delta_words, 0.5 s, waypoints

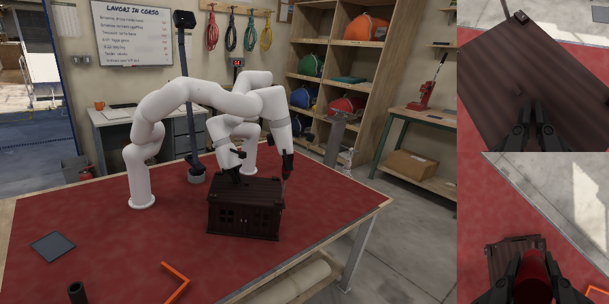R 243 411 815, 31 95 -6, -21 0 -98, 36. L 62 554 924, 41 81 -43, -72 0 -69, 7. Camera 762, 2 42 91, 100 -5 0

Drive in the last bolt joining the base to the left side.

R down 14 tipaway 0 close 10 L up 1 cw 1 open 1
